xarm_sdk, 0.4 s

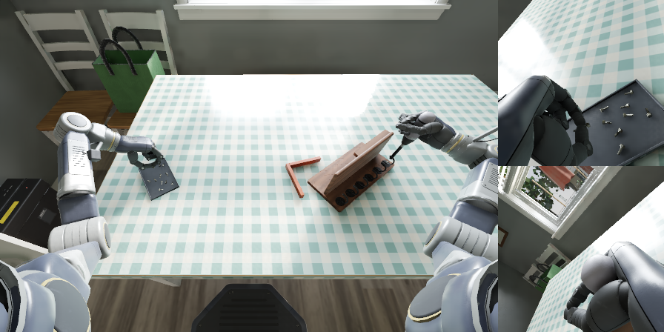R 576 -436 195, 15 99 0, 99 -15 -2, 0, tips 16 22 124, 21 28 114, 6 42 76, -10 38 75, -22 36 73. L 531 324 31, -11 -16 -98, -50 86 -9, 0, tips 18 -38 106, 19 -50 108, 7 -44 66, -10 -42 59, -22 -41 54. Base. Head 0 53. Camera 109 -1 596, 60 0 -80, 0 -100 0
right.set_servo_cartesian([576.0, -436.0, 194.7, -80.2, -89.0, -18.3])
right.set_gripper_position(0)
right.move_thumb(15.5, 21.8, 123.9)
right.move_index(21.1, 27.6, 114.1)
right.move_middle(5.8, 42.2, 76.3)
right.move_ring(-9.7, 37.5, 74.7)
right.move_little(-22.3, 36.4, 73.4)
left.set_servo_cartesian([530.7, 323.7, 30.8, -175.0, -10.3, -150.9])
left.set_gripper_position(0)
left.move_thumb(18.0, -37.6, 106.1)
left.move_index(19.3, -50.3, 108.0)
left.move_middle(6.7, -44.0, 66.2)
left.move_ring(-10.1, -41.7, 59.0)
left.move_little(-21.8, -40.7, 53.7)
base.move(0.0, 0.0, 0.0)
head.move(0.0, 53.0)

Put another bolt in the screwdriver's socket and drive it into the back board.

right.set_servo_cartesian([557.1, -433.9, 238.1, -96.8, -86.0, -4.3])
right.move_thumb(22.0, 45.2, 117.8)
right.move_index(25.0, 10.0, 97.5)
right.move_middle(5.8, 42.6, 72.8)
right.move_ring(-9.9, 40.1, 66.3)
right.move_little(-21.1, 39.3, 59.6)
left.set_servo_cartesian([510.2, 261.2, 57.6, -181.6, -18.7, -134.3])
left.move_thumb(18.6, -40.5, 104.8)
left.move_index(19.7, -48.2, 106.7)
left.move_middle(6.6, -44.0, 66.7)
left.move_ring(-10.2, -41.2, 59.5)
left.move_little(-21.3, -40.4, 54.0)
